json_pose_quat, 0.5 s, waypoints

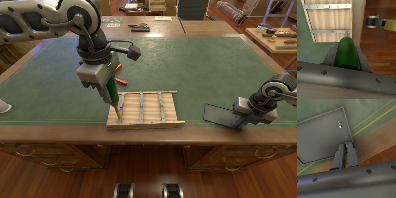R 361 -365 16, -1 -1 -100, -41 -91 1, 7. L 371 115 190, -1 0 -100, -98 21 0, 37. Base. Head 0 50. Camera 117 0 466, 64 0 -77, 0 -100 0
{"right": {"position": [0.361, -0.365, 0.016], "rotation": [0.003, 0.978, -0.209, -0.003], "gripper": 0.007}, "left": {"position": [0.371, 0.115, 0.190], "rotation": [0.003, 0.628, -0.778, 0.000], "gripper": 0.037}, "base": [0.000, 0.000, 0.000], "head": [-0.002, 0.872]}

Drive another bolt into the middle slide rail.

{"right": {"gripper": 0.000}, "left": {"position": [0.371, 0.114, 0.190], "gripper": 0.000}, "head": [-0.001, 0.872]}
